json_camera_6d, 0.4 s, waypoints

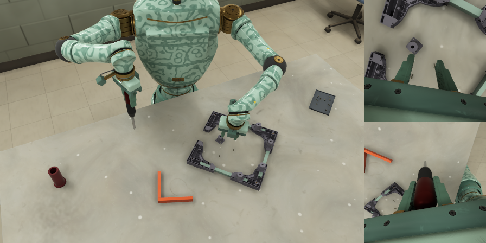R -192 -76 1137, 0 66 75, -66 -57 50, 32. L 197 59 1301, -3 44 90, 97 22 -8, 42. Base. Camera 1086, 0 -66 -75
{"right": {"position": [-0.192, -0.076, 1.137], "rotation": [-0.753, 0.497, -0.431, -0.658, -0.567, 0.495], "gripper": 0.032}, "left": {"position": [0.197, 0.059, 1.301], "rotation": [0.233, -0.868, 0.439, 0.972, 0.222, -0.079], "gripper": 0.042}, "base": [0.000, 0.000, 0.000]}

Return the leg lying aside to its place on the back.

{"right": {"position": [-0.192, -0.077, 1.137], "rotation": [-0.753, 0.496, -0.432, -0.658, -0.567, 0.496], "gripper": 0.000}, "left": {"position": [0.172, 0.037, 1.314], "rotation": [0.612, -0.612, 0.501, 0.791, 0.476, -0.385], "gripper": 0.056}, "base": [0.000, 0.000, 0.000]}
